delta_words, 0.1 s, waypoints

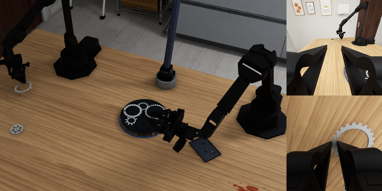R -577 1184 1386, 12 99 0, 16 -2 -99, 10. L 14 1026 991, -91 -1 41, 41 10 91, 30. Camera 1231, -1 68 73, 100 1 0

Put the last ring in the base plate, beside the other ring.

R near 1 tipaway 0 close 4 L right 0 tipright 1 open 9
